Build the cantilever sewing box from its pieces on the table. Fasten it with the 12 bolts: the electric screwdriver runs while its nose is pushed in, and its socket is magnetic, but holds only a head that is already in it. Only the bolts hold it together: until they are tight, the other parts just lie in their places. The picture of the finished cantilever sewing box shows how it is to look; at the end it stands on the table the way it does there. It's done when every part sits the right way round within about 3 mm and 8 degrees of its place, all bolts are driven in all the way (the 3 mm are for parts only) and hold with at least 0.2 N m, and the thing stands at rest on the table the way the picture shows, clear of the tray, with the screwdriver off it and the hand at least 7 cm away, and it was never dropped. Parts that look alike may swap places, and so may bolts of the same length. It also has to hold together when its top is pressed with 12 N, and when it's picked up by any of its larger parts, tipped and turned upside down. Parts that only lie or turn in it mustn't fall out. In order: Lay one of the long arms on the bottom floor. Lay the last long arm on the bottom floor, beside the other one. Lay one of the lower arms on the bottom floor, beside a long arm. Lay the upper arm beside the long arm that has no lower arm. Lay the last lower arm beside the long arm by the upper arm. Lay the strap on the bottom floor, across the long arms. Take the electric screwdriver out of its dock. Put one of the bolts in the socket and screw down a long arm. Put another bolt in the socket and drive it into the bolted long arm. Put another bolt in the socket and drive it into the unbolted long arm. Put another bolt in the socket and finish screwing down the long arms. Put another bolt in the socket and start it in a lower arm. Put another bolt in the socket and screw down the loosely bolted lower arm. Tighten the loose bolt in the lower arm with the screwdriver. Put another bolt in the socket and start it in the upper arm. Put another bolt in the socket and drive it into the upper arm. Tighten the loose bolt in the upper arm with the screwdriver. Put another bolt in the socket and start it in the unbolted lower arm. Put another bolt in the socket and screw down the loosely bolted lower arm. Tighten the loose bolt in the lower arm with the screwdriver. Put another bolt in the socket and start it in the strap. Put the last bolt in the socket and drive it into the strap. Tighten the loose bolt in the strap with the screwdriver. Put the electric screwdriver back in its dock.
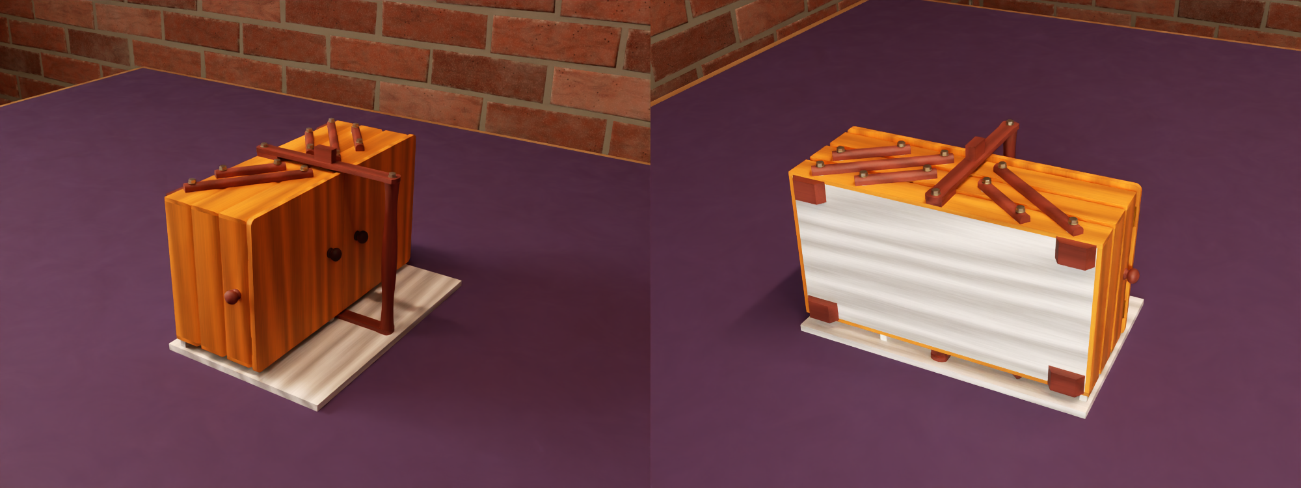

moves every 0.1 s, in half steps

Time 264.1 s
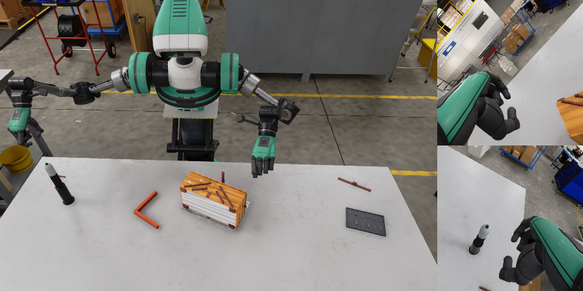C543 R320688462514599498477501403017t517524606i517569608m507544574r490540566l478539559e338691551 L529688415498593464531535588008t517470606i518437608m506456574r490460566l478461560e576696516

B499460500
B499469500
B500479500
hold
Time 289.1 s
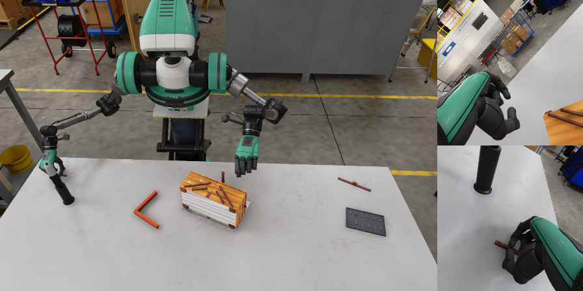C543 R311762483521598495477500403000t518538605i519556607m507545563r490543556l478542551e351728577 L519688416498593464531535588008t517470606i518437608m506456574r490460566l478461560e562696517

R501490502
R509478499500498500500i500496498
R528468492
R553468486497496499500
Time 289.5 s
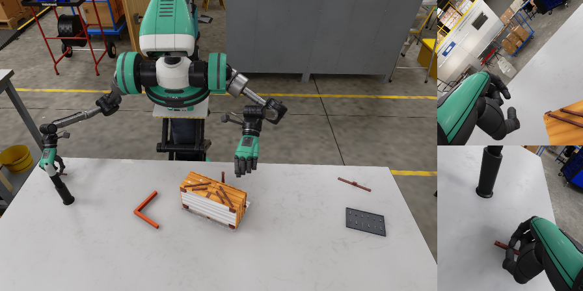C543 R314758482521598495478500403000t518538606i519557607m507545563r490543556l478542551e351728578 L518688416498593464531535588008t517470606i518437608m506456574r490460566l478461560e562696517

R576472479497494499500
R590474475499494498500
R595474474499494498500t501504498
R596474476497494499500
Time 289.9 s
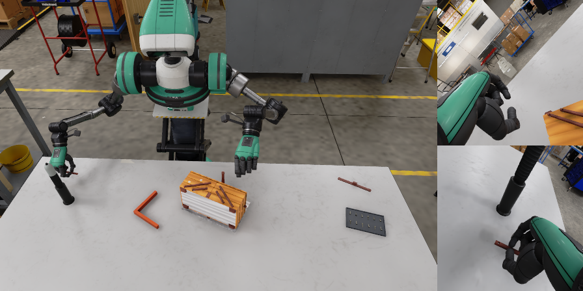C543 R331753477521598495482499402000t518538606i519557607m507545563r490543556l478542551e354729579 L519688416498593464531535588008t517470606i518437608m506456574r490460566l478461560e562696517

R596474476497492499500
R596474476499492498500
R593474476499494498500
R592476474496494498500
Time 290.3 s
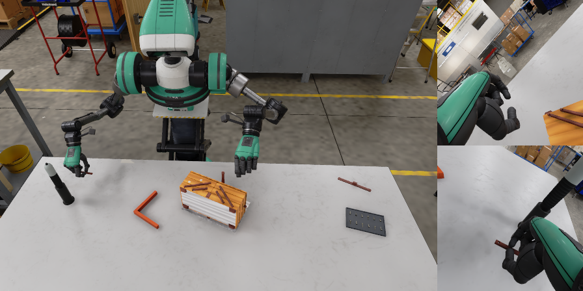C543 R351747472521598494486497401000t518538606i519556607m507545563r490543556l478542551e356731577 L519688416498593464531535588008t517470606i518437608m506456574r490460566l478461560e562696517

R595476474496492498500
R595476474497492499500
R593476476497494499500
R591474477499494498500
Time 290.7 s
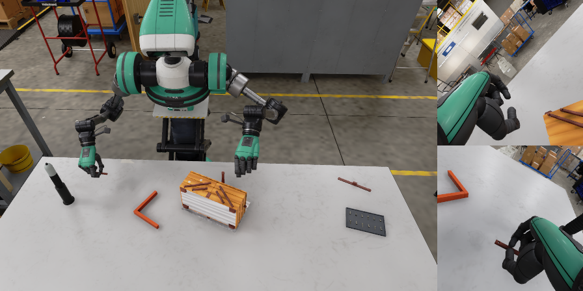C543 R371742467522597493491495401000t518538606i519556607m507545563r490543556l478542551e357733571 L519688416498593464531535588008t517470606i518437608m506456574r490460566l478461560e562696517

R593474476499494498500
R592474474497492499500e516514446
R593474476496492498500
R595472474496494498500t500504498
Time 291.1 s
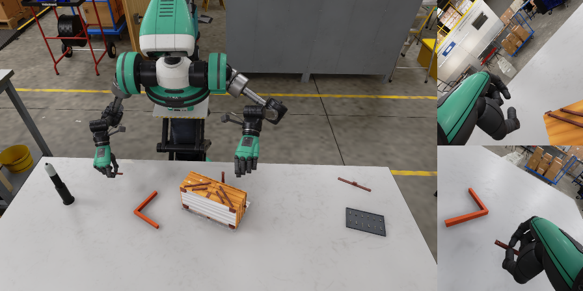C543 R390737462523597493496494400000t518538606i519556607m507545563r490543556l478542551e360735560 L519688416498593464531535588008t517470606i518437608m506456574r490460566l478461560e562696517

R596472476497494499500
R594474477499494498500
R594476477499492498500
R596476476498492497500
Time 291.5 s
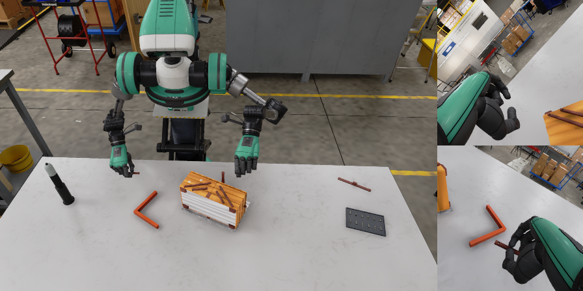C543 R410732457524597493501493400000t518538606i519556607m507545563r490543556l478542551e366737546 L519688416498593464531535588008t517470606i518437608m506456574r490460566l478461560e562696517

R595474474496494498500
R593474476497494499500
R593474476497494499500
R594476477499492498500
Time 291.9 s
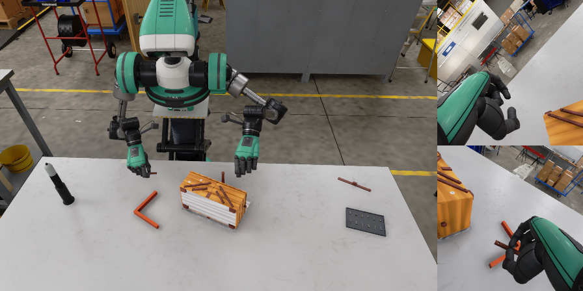C543 R430727452525597493505491401000t518538606i519556607m507545563r490543556l478542551e376736532 L519688416498593464531535588008t517470606i518437608m506456574r490460566l478461560e562696517

R594476477496492498500e535478439
R593476476496494498500e511462430
R593476476496494498500e499448423
R593474476498494497500e501440422
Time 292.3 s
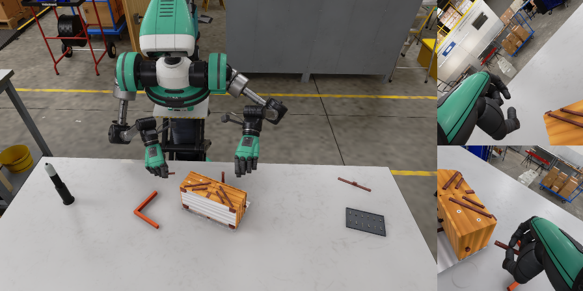C543 R450722447526596492510490401000t518538606i519556607m507545563r490543556l478542551e381729518 L519688416498593464531535588008t517470606i518437608m506456574r490460566l478461560e562696517

R593474476498494497500e509434424
R591474477498492497500e518432430
R587478477e534444444
R573488481499494498500
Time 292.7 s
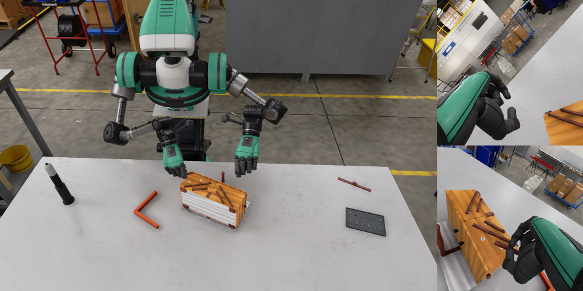C543 R469717442527596493514488402000t518538606i519556607m507545563r490543556l478542551e385716504 L519688416498593464531535588008t517470606i518437608m506456574r490460566l478461560e562696517

R547510488
R522526494
R506532499
R500524500499500498500
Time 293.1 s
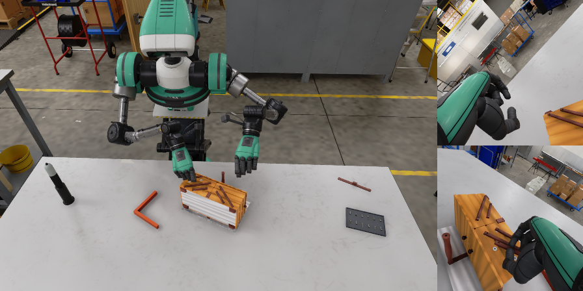C543 R475721440527596493516488402000t518538606i519556607m507545563r490543556l478542551e389715503 L519688416498593464531535588008t517470606i518437608m506456574r490460566l478461560e562696517

R498512501
R500502500
hold
hold
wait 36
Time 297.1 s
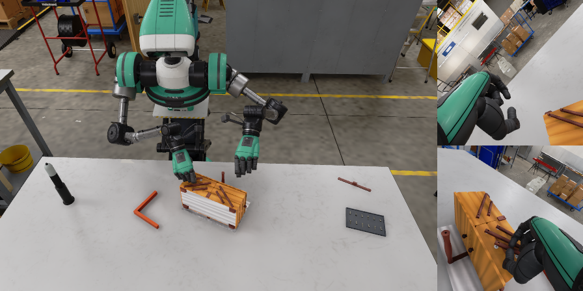C543 R475722440528596493516488402000t518538606i519556607m507545563r490543556l478542551e389716503 L519688416498593464531535588008t517470606i518437608m506456574r490460566l478461560e562696517

R500504500501500497500
R500510500
R498512501501500497500
R500510500501500497500
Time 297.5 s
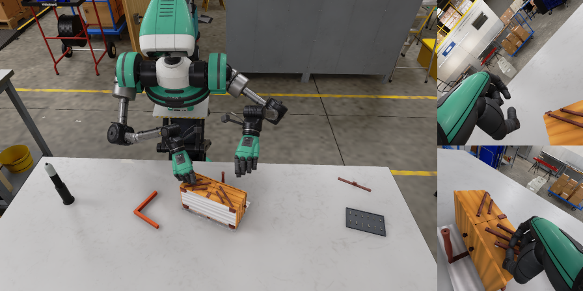C543 R475724440529595493516488402000t518538606i519556607m507545563r490543556l478542551e388717504 L519688416498593464531535588008t517470606i518437608m506456574r490460566l478461560e562696517

R500506500
hold
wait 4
Rt501503499i501497499
Rt500501500i500499500
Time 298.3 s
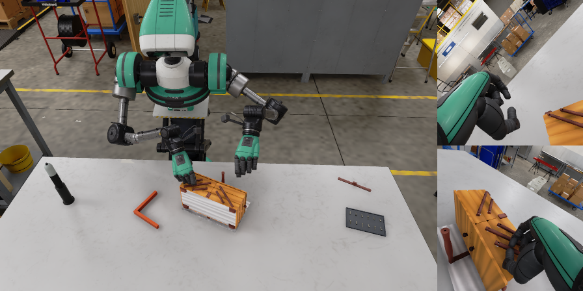C543 R475725440530595493516488402000t518538606i519556607m507545563r490543556l478542551e388718505 L519688416498593464531535588008t517470606i518437608m506456574r490460566l478461560e562696517

Rt500499500i500501500
Rt500498500i500502500
Rt500497500i500503500
hold
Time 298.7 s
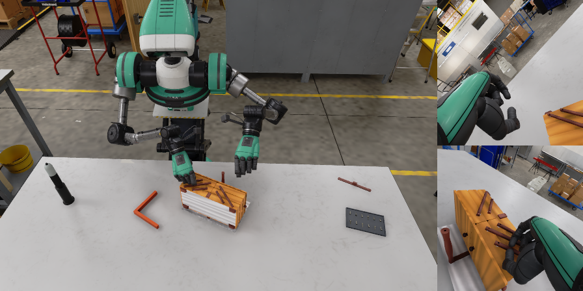C543 R475725440530595493516488402000t518536606i519559607m507545563r490543556l478542551e388718505 L519688416498593464531535588008t517470606i518437608m506456574r490460566l478461560e562696517

hold
Ri499501500
Rt500499500
R500498500
R500496500t500499500
R500490500
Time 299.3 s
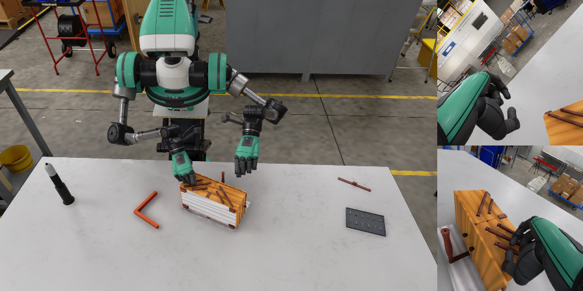C543 R475725440530595493516488402002t518535606i518560607m507545563r490543556l478542551e388718505 L519688416498593464531535588008t517470606i518437608m506456574r490460566l478461560e562696517

R500488500m500499505r500499502l501498502
R498490501m500498507r500498506l500498505
Rt500499501m500498507r500500505l500499504
Rm500500506r500499503l500499503
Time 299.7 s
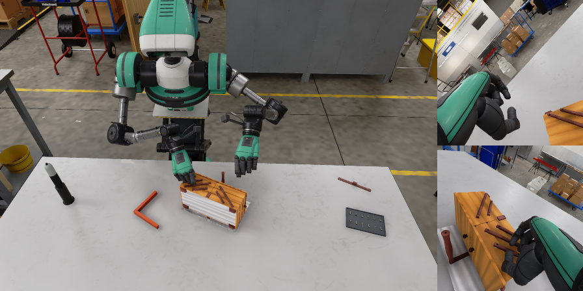C543 R475723440530595493516488402002t518534606i518560607m507543570r490541561l478540555e388717504 L519688416498593464531535588008t517470606i518437608m506456574r490460566l478461560e562696517

Rm500500502r500500502l500500502
Rm500500502
Rm500501502r500500502l500500502
Rr500500502
Rr500500502l500500502
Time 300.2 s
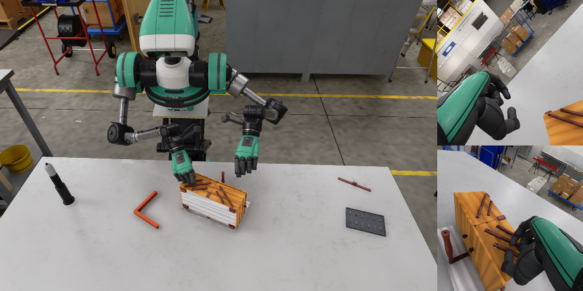C543 R475723440530595493516488402003t518534607i518560607m507543574r490541564l478539558e388717504 L519688416498593464531535588008t517470606i518437608m506456574r490460566l478461560e562696517

Rr500499502l501500502
hold
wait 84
R500494500 L500494500
R500482500 L500480500
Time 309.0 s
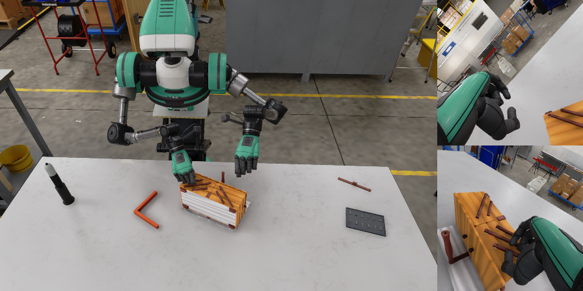C543 R475722440530595493516488402003t518534607i518560607m507544574r490540566l479539560e388717504 L519687416498593464531535588008t517470606i518437608m506456574r490460566l478461560e562696517

R497470499 L508476505
R490460499 L521486515503502501500
R473460498498500504500t500499500i500501501e481480488 L541506529508504502500t500501500i500499499
R445464494494500506500e452476490 L559532539512506504500
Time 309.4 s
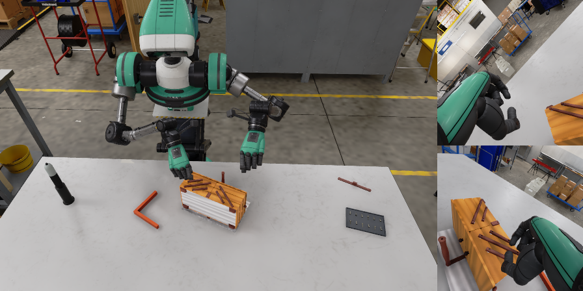C543 R473716440529595492516487402004t518534607i518560608m507544574r490540566l479539560e388714502 L523685419497594466532533589008t517470606i518437608m506456574r490460566l478461560e565694519

R421472490494500506500i500501500 L571550546512508504500
R408476488493500507500 L573558546514508503500
R407476489494500509500t500499500i500501500 L573556546514508503500t500501500i500499500e527494570
R405476491494502509500 L572554547515508505500
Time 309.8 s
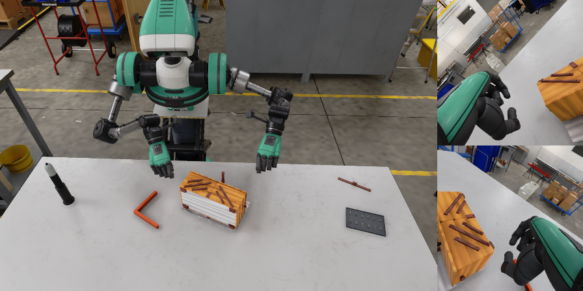C543 R452710437524596487516483403005t518532607i518561608m507544574r490540566l479539560e374712503 L539698430492597476537525589010t518471606i518435607m506456574r490460566l478461560e572693535

R406476488494502509500t500499500i500501500 L573556549515508505500
R406476488494500509500e435484521 L574556548514506503500
R407474489493500507500t500499500i500501500 L576556547514506503500
R405474491493502507500 L574558548515508502500
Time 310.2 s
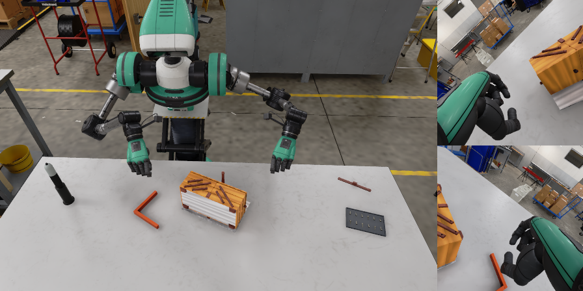C543 R432704434519596481517478404007t518532607i518562608m507544574r490540566l479539560e361709508 L555709440488598485541519590011t518471606i518435607m506456574r490460566l478461560e572699544

R405476491494502509500t500499500i500501500 L575560550517508504500
R406476488494500509500 L574558548515508502500
R407478487493500507500 L574558548515508502500
R406478488491502508500 L574558548515508502500
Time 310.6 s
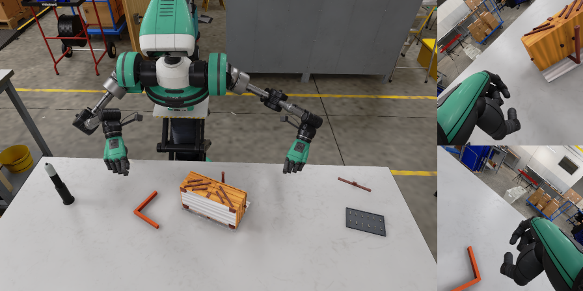C543 R413700431513596476518474405008t518531607i518563608m507544574r490540566l479539560e350706514 L570721451485599496545511588011t518471606i518435607m506456574r490460566l478461560e570704548

R407476489492502510500 L574558548515508502500
R407476489494500509500 L573558546515506502500
R407476487493500507500e457474536 L569556544515506502500
R406474488493502507500 L567552543513506502500
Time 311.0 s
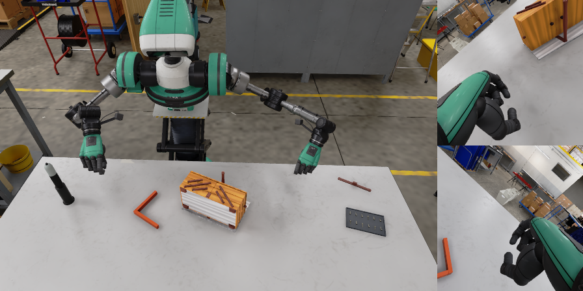C543 R393695429507595470519470407008t518531607i518563608m507544574r490540566l479539560e341702522 L585733461483598507549503587011t518471606i518435607m506456574r490460566l478461560e570703549

R405474491493502507500 L555542536510506501500
R405476491493502507500 L540530527507506500500
R409478490494500509500 L523516514506504499500
R417480490493500507500 L509506506
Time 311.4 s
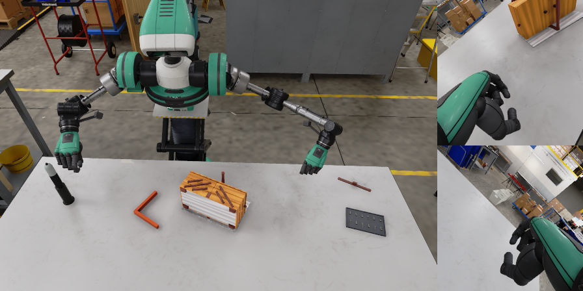C543 R376690427503594466519466408008t518531607i518563608m507544574r490540566l479539560e334697529 L592739466482598511552500585011t518471606i518435607m506456574r490460566l478461560e571701548

R430484494494502506500
R451488497496502505500 L500500500
R473492498
R489496497498500501500
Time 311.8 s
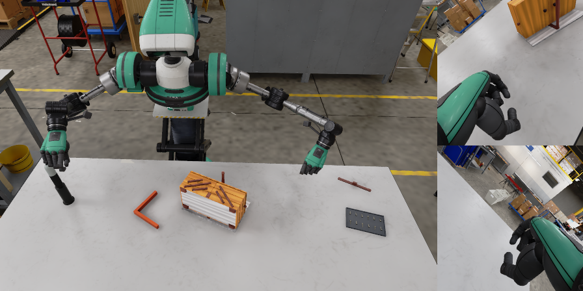C543 R364688425499593463520464409008t518531607i518563608m507544574r490540566l479539560e331695532 L592739466483598512552499585011t518471606i518435607m506456574r490460566l478461560e571701548

hold
R500500500
hold
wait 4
B500505500
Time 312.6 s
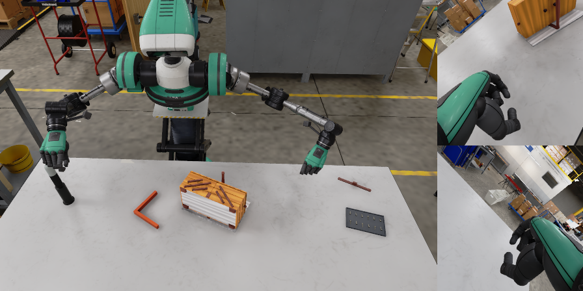C543 R364688425499593463520464409008t518531607i518563608m507544574r490540566l479539560e331695532 L592739466483598512552499585011t518471606i518435607m506456574r490460566l478461560e571701548

B500514500
B500525500
B500534500
B500543500
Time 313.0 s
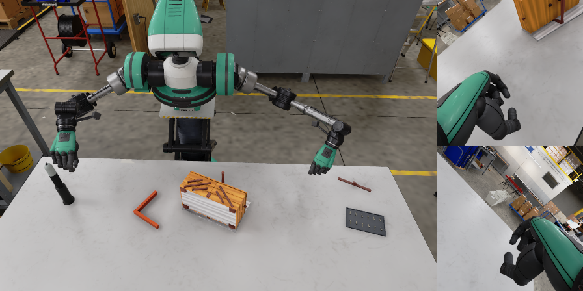C543 R373688425500593463520464409008t518531607i518563608m507544574r490540566l479539560e341695532 L601739465483598512552498585011t518471606i518435607m506456574r490460566l478461560e580701547

B500550500
B500555500
B500558500
B500558500
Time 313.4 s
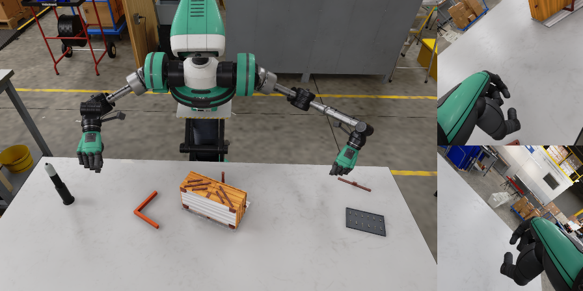C543 R399688423499593463520464409008t518531607i518563608m507544574r490540566l479539560e363695530 L627739464483598512552499585011t518471606i518435607m506456574r490460566l478461560e602701546

B500556500
B500552500
B500547499
B501538499
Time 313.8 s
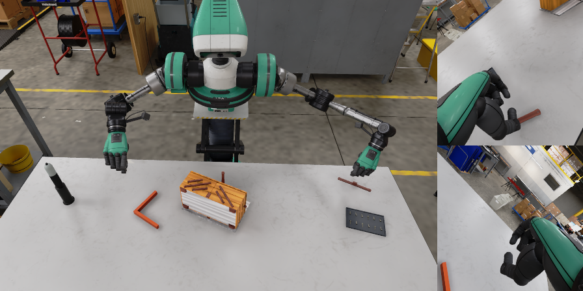C543 R420688422499593463520464409008t518531607i518563608m507544574r490540566l479539560e384695529 L648739462483598512552499585011t518471606i518435607m506456574r490460566l478461560e624701545

B501529500
B500518501
hold
hold
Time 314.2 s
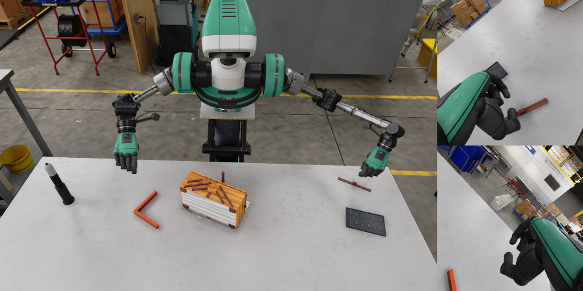C543 R426687421499593463520464409008t518531607i518563608m507544574r490540566l479539560e393695528 L654739462483598512552499585011t518471606i518435607m506456574r490460566l478461560e633701544

hold
hold
hold
hold
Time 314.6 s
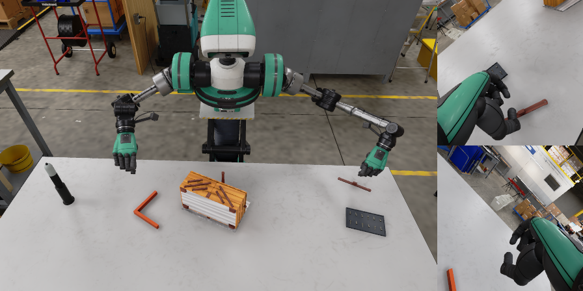C543 R425688421499593463520464409008t518531607i518563608m507544574r490540566l479539560e393695529 L654739462483598512552499585011t518471606i518435607m506456574r490460566l478461560e632701544

hold
hold
hold
hold
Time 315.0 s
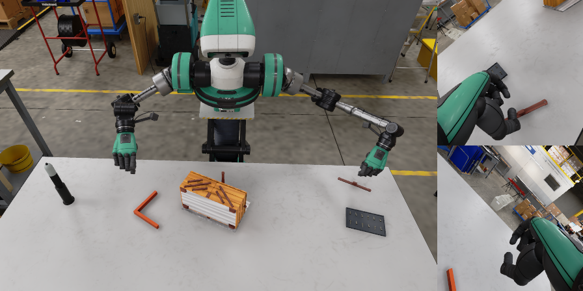C543 R425688421499593463520464409008t518531607i518563608m507544574r490540566l479539560e393695529 L653739462483598512552499585011t518471606i518435607m506456574r490460566l478461560e632701544

hold
hold
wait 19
L500506500
L500516500
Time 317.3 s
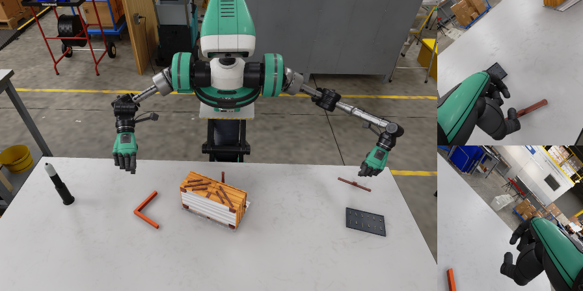C543 R425688421499593463520464409008t518531607i518563608m507544574r490540566l479539560e393695528 L654739462483598512552499585011t518471606i518435607m506456574r490460566l478461560e632701544

L499534498
L500552496
L500560496
L501552497
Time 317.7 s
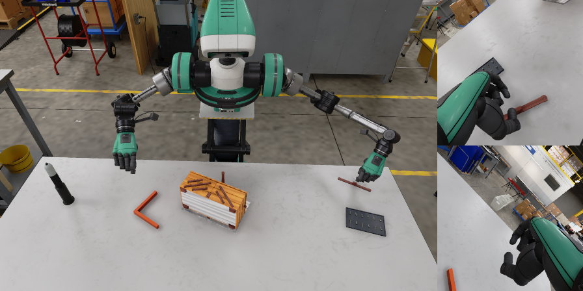C543 R425688421499593463520464409008t518531607i518563608m507544574r490540566l479539560e393695529 L653749461483598512552499585011t518471606i518435607m506456574r490460566l478461560e631704543

L500540500
L500532500
L500522500
L500510500
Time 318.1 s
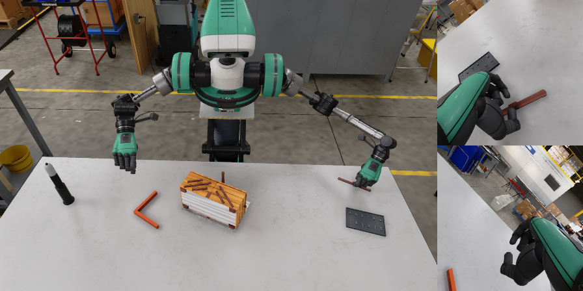C543 R425688421499593463520464409008t518531607i518563608m507544574r490540566l479539560e393695528 L653756461483598512552499585011t518471606i518435607m506456574r490460566l478461560e630706542

hold
hold
hold
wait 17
L500504500
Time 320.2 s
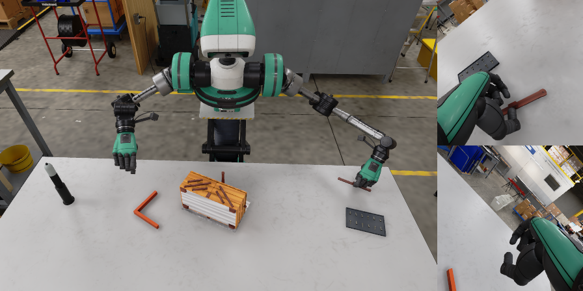C543 R425688421499593463520464409008t518531607i518563608m507544574r490540566l479539560e393695528 L653756461483598512552499585011t518471606i518435607m506456574r490460566l478461560e629706542

L501514502
L501518502
L501516502
L500512500
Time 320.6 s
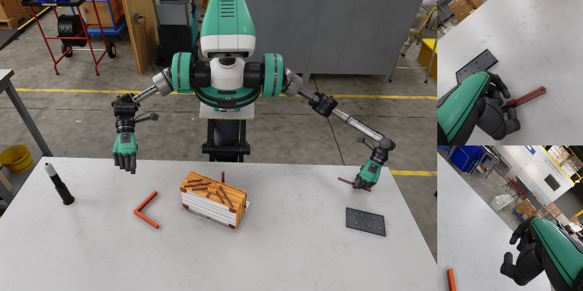C543 R425688421499593463520464409008t518531607i518563608m507544574r490540566l479539560e393695528 L654759461483598512552499585011t518471606i518435607m506456574r490460566l478461560e629707541

L500506500
hold
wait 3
Lt500498500i500502500
Lt500495500i500504500
